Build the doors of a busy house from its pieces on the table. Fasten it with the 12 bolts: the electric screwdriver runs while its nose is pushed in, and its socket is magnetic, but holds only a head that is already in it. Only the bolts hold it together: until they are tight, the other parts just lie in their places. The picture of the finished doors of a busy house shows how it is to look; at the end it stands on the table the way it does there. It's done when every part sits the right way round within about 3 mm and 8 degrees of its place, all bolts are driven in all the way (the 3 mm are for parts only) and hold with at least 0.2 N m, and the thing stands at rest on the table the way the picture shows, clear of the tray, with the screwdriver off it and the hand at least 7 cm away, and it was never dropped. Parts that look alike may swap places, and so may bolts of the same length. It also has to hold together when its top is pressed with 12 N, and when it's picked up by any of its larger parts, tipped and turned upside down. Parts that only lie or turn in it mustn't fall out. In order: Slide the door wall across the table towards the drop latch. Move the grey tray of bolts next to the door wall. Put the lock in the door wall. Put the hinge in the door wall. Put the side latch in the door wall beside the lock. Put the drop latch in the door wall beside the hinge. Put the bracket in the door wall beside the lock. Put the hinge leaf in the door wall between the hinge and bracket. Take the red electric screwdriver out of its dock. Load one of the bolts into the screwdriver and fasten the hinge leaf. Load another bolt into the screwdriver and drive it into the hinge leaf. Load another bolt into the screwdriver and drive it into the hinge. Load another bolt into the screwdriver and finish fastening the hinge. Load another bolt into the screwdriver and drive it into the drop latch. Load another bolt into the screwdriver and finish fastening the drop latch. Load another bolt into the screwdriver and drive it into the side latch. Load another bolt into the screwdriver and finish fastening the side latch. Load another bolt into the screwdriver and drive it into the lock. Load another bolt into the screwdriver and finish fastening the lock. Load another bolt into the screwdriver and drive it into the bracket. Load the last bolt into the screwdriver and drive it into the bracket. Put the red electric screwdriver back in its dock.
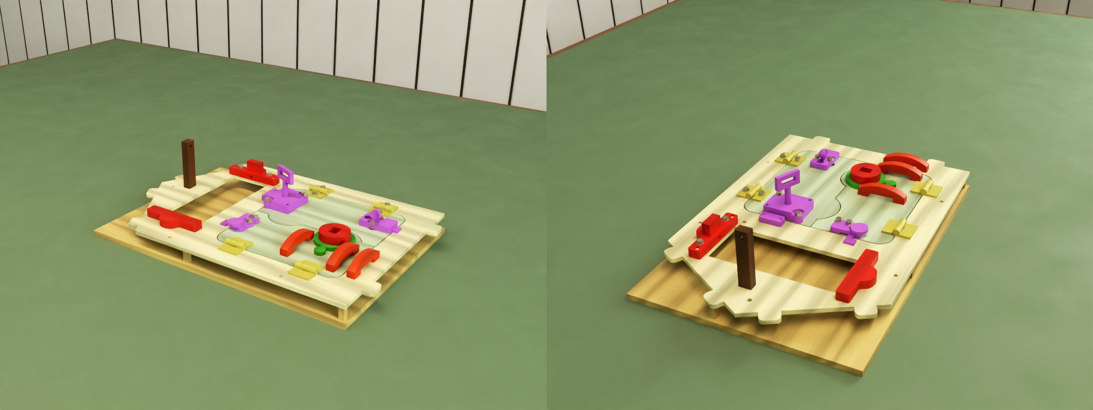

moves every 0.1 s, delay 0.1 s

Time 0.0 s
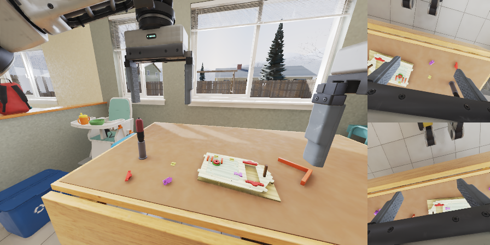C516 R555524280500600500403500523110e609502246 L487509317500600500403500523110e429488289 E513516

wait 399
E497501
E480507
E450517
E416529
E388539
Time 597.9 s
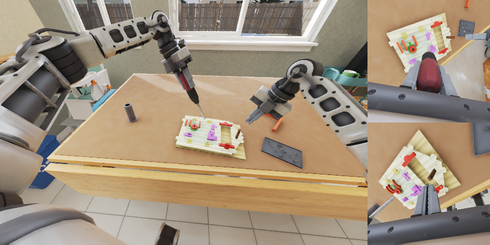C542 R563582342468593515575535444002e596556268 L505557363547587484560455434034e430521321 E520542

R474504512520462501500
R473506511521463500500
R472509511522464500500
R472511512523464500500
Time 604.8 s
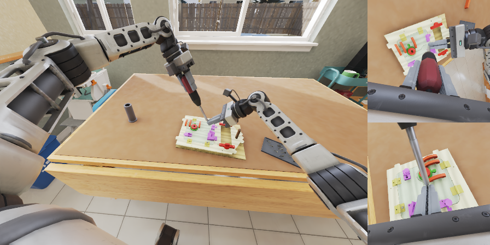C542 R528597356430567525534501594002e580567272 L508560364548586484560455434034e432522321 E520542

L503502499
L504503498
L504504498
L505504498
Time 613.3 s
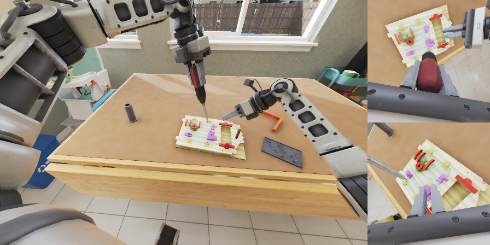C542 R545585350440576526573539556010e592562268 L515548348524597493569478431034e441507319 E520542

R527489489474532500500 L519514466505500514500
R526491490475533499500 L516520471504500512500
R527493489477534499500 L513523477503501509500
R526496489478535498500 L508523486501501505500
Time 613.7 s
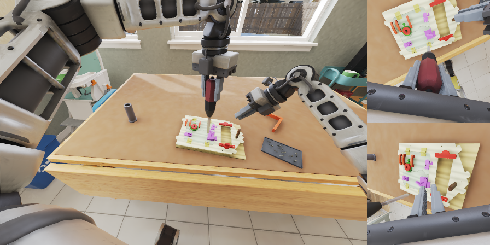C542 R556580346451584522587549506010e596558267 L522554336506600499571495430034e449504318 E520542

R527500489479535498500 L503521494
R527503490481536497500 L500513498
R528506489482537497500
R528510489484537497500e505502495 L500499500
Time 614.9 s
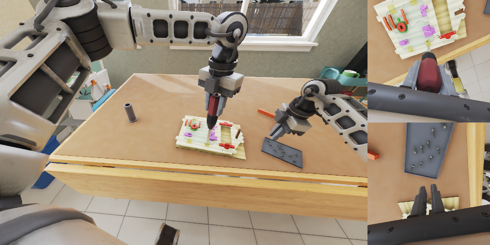C542 R593599332494600505471503404010e604561258 L524563332501600500571499429034e453506319 E520542

R515517494495522496500
R509509497497512498500
R503503499499504499500
hold
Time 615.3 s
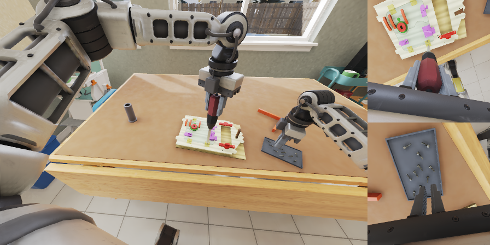C542 R599605329499600500447500415010e603562258 L524563332501600500571499429034e453506319 E520542

R499500500
hold
hold
hold
hold
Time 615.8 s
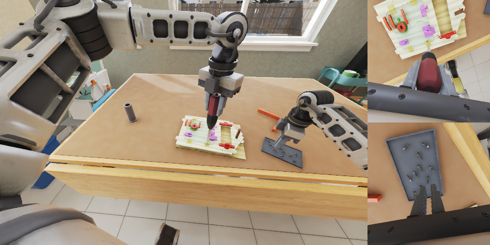C542 R599606329500600500446500416010e603562258 L524563332501600500571499429034e453506319 E520542

hold
hold
hold
hold
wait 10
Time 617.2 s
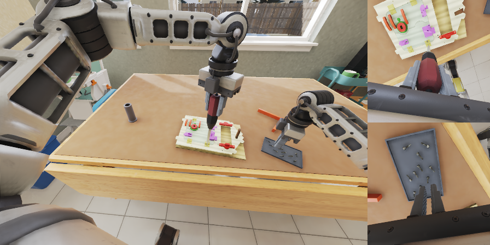C542 R599606329500600500446500416010e603562258 L524563332501600500571499429034e453506319 E520542

hold
hold
hold
hold
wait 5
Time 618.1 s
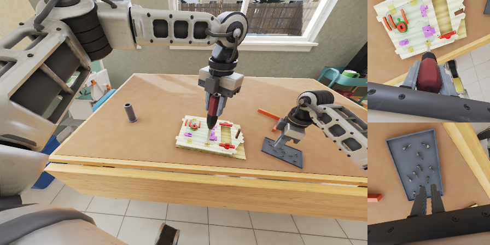C542 R599606329500600500446500416010e603562258 L524563332501600500571499429034e453506319 E520542

hold
hold
hold
hold
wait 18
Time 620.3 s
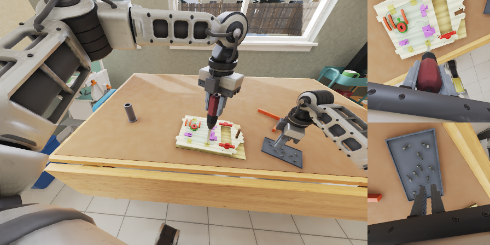C542 R599606329500600500446500416010e603562258 L524563332501600500571499429034e453506319 E520542

hold
hold
hold
hold
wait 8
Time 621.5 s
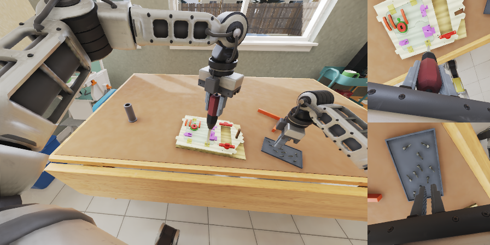C542 R599606329500600500446500416010e603562258 L524563332501600500571499429034e453506319 E520542

hold
hold
hold
hold
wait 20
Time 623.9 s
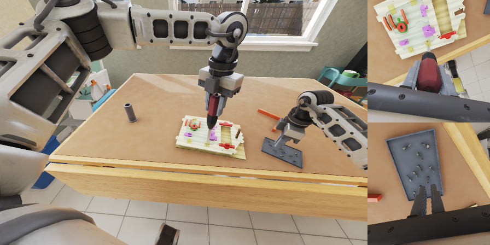C542 R599606329500600500446500416010e603562258 L524563332501600500571499429034e453506319 E520542

hold
hold
hold
hold
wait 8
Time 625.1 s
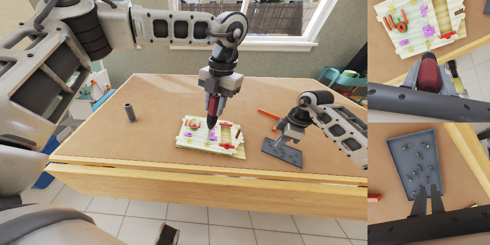C542 R599606329500600500446500416010e603562258 L524563332501600500571499429034e453506319 E520542

hold
hold
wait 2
R500502500
R500509500500497500500 L500500500
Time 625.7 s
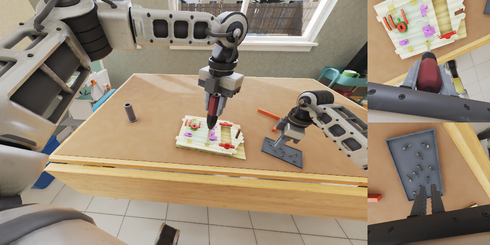C542 R599606329500600500446500416010e603562258 L524563332501600500571499429034e453506319 E520542

R500516500500495500500 L500502500
R501516499500496500500 L500503500
R500513499 L500502500
R500511500500499500500 L500502500
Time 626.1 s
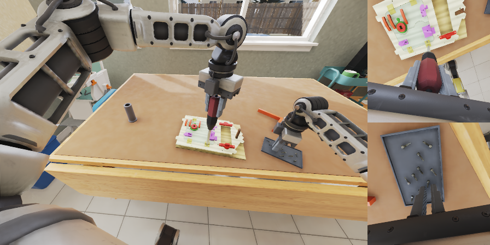C542 R599611329500600500451500413010e603563258 L524564332501600500571499429034e453507319 E520542

R500509501 L500502500
L500502500
L500501500
L500501500
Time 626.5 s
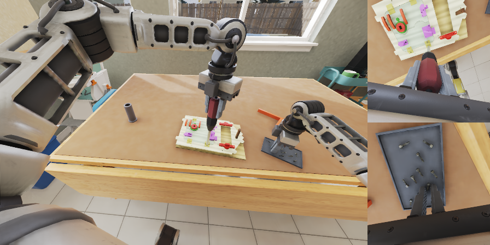C542 R599614330500600500452500413010e602565258 L524566332501600500571499429034e453508320 E520542

L500501500
hold
hold
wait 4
R500501500500500500490 L500499500
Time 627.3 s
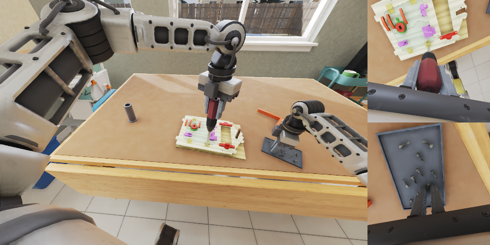C542 R599614330500600500452500413010e602565258 L524566332501600500571499429034e453508320 E520542

L500500500
L500501500
L500502500
L500502500
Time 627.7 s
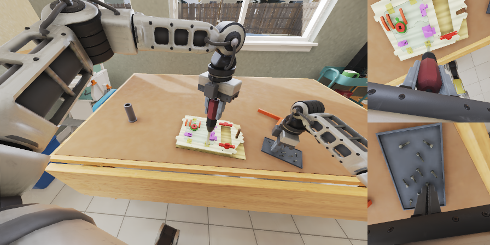C542 R599614330500600500452500413002e602565258 L524567332501600500571499429034e453508320 E520542

L500502500
L500504500
L499505500500500501500
L499505500
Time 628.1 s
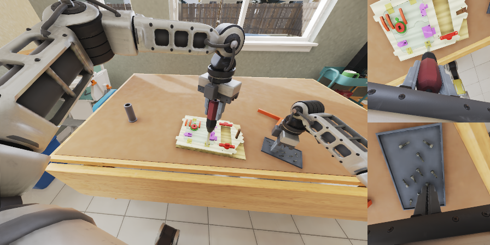C542 R599614330500600500452500413002e602565258 L524568332501600500571499429034e453509320 E520542

L499505500
L499505501
L499505501500500501500
hold
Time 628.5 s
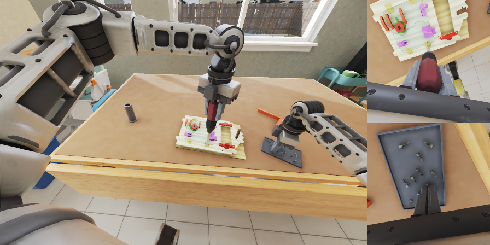C542 R599614330500600500452500413002e602565258 L524568332502600500571499430034e453509320 E520542

hold
hold
hold
hold
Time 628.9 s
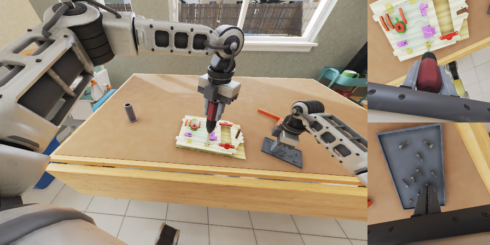C542 R599614330500600500452500413002e602565258 L524568332502600500571499430034e453509320 E520542

hold
hold
hold
hold
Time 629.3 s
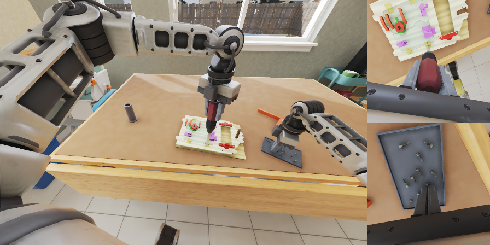C542 R599614330500600500452500413002e602565258 L524568332502600500571499430034e453509320 E520542

hold
hold
hold
hold
